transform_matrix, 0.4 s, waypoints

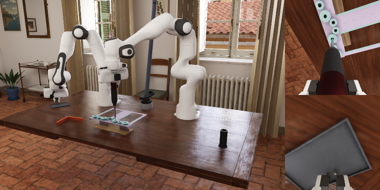R 276 -711 42, 0 3 -100, 43 -90 -3, 10. L 525 46 302, 0 0 -100, -94 35 0, 37. Camera 1797 916 669, -85 -45 -27, -46 89 -1
right matrix: 0.904 0.428 -0.002 0.276 0.428 -0.904 0.027 -0.711 0.010 -0.026 -1.000 0.042; gripper: 0.010
left matrix: -0.352 -0.936 -0.001 0.525 -0.936 0.352 0.000 0.046 0.000 0.001 -1.000 0.302; gripper: 0.037

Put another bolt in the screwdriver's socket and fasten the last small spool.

right matrix: 0.911 0.411 -0.005 0.272 0.411 -0.911 -0.004 -0.719 -0.006 0.001 -1.000 0.028
left matrix: -0.352 -0.936 -0.001 0.525 -0.936 0.352 0.000 0.046 0.000 0.001 -1.000 0.303; gripper: 0.027
